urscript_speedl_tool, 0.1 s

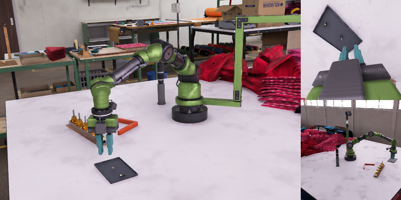R -174 480 1037, 0 100 0, -100 0 10, 22. Camera 540, -1 29 96, 100 4 0

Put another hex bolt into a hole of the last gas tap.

speedl(in_tool([0.048, -0.075, 0.061, 0.01, 0.07, 0.15]), a=5)
rq_move(196)
